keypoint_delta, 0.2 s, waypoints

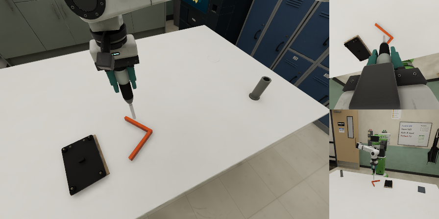R -111 276 304, 0 100 0, 95 0 30, 37. Base. Head -25 52. Camera 510, 0 79 62, 100 0 0

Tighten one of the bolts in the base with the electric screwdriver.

R407510470535500512464500489 B500500500 E504503
